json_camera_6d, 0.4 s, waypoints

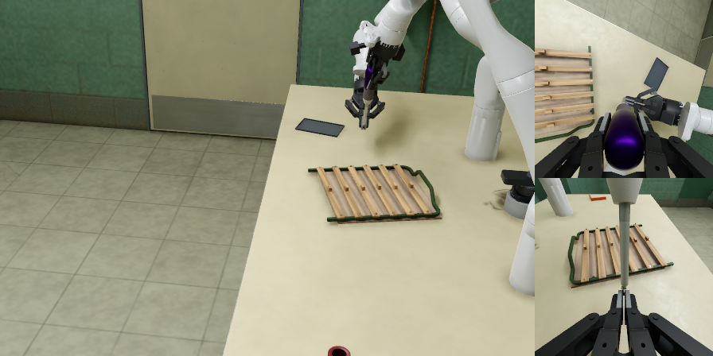R 297 -174 1937, -11 88 -45, -99 -8 9, 2. L 291 -280 1769, -20 63 75, -11 -77 63, 36. Camera 884, 3 -88 -48
{"right": {"position": [0.297, -0.174, 1.937], "rotation": [-0.041, -0.461, -0.887, -0.993, -0.081, 0.088], "gripper": 0.002}, "left": {"position": [0.291, -0.280, 1.769], "rotation": [-0.974, -0.044, -0.224, -0.109, -0.772, 0.626], "gripper": 0.036}}

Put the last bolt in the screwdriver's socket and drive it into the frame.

{"right": {"position": [0.297, -0.174, 1.937], "rotation": [-0.040, -0.463, -0.885, -0.993, -0.081, 0.088], "gripper": 0.001}, "left": {"position": [0.293, -0.279, 1.769], "rotation": [-0.973, -0.045, -0.225, -0.109, -0.772, 0.627], "gripper": 0.000}}
